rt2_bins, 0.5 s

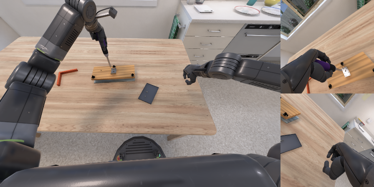R 441 -286 143, 0 0 -100, 100 0 0, 2, tips 18 34 107, 18 60 108, 7 43 74, -10 40 66, -21 39 60. L 636 171 242, -8 2 -100, -99 -13 7, 23, tips 16 -27 124, 24 -64 125, 6 -66 124, -10 -43 56, -22 -42 50. Base. Head -3 53. Camera 108 -5 558, 53 -3 -85, -6 -100 0

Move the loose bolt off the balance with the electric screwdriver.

0 128 128 128 128 128 128 248 128 128 128 128 128 128 128 128 128 128 128 128 128 128 128 139 160 125 130 126 128 234 128 128 128 128 128 128 128 128 128 128 128 128 128 128 128 128 128 128 128 128
